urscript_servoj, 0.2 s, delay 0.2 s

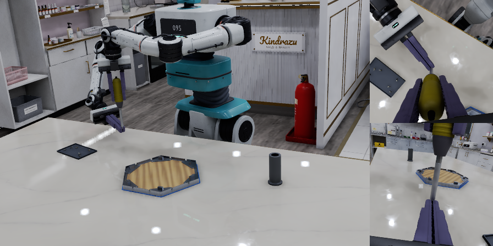R joints 44 64 -92 91 -2 45 -135, 384 -142 65, 17 96 -24, 98 -17 0, 1. L joints 85 -10 -81 78 83 -99 140, 385 -131 206, 0 0 -100, -79 61 0, 34. Torso joints 380. Base. Camera 1464 1359 721, -66 -68 -34, -70 71 -7
servoj([0.7702, 1.1118, -1.6086, 1.5967, -0.0288, 0.7938, -2.3613]) # right
rq_move(252) # right
servoj([1.4880, -0.1822, -1.4142, 1.3529, 1.4550, -1.7192, 2.4384]) # left
rq_move(187) # left
set_torso([0.380])
set_base([0.000, 0.000, 0.0000])

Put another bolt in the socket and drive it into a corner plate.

servoj([0.7672, 1.1121, -1.6049, 1.5944, -0.0230, 0.8033, -2.3664]) # right
rq_move(255) # right
servoj([1.4966, -0.1838, -1.4060, 1.3539, 1.4607, -1.7300, 2.4410]) # left
rq_move(207) # left
